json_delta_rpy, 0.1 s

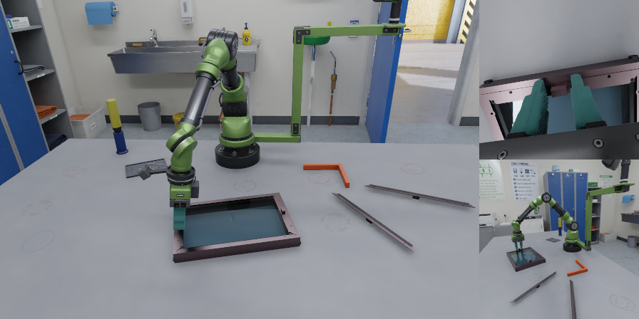R 457 -88 47, 4 -15 -99, -96 -28 0, 30. Camera 1145 189 581, -88 -14 -45, -14 99 -4

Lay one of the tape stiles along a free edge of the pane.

{"arm": {"position": {"x": 0.0, "y": 1.0, "z": 4.0}}}
